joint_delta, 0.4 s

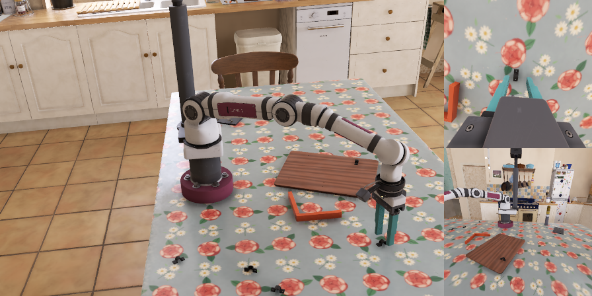R joints 37 76 32 -25 85 -78, 460 -345 34, 1 0 -100, 28 -96 0, 37. Camera 46 -1306 819, 1 89 -46, 100 -4 -7

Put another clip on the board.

R498495515504487511491
